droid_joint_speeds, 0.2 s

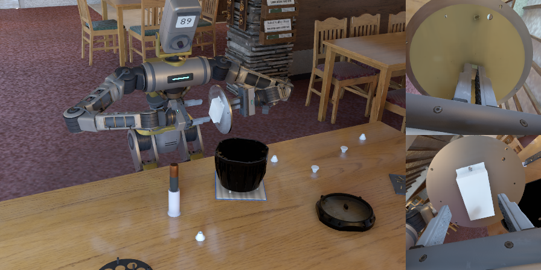R joints 65 57 -66 115 158 -36 -46, 400 -34 310, 1 100 0, 87 0 -50, 72. L joints 59 55 -52 112 144 -46 26, 404 54 315, -2 -100 -9, -5 -9 99, 8. Torso joints 348. Base. Camera 1844 -751 991, -81 40 -44, 44 90 2

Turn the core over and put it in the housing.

[-0.23, 0.20, 0.36, -0.10, -0.18, -0.44, 0.14, 0.35, 0.63, -0.08, -0.28, -0.36, -0.44, -0.70, 0.33, 1.00, 0.004, 0.000, 0.000, 0.00]
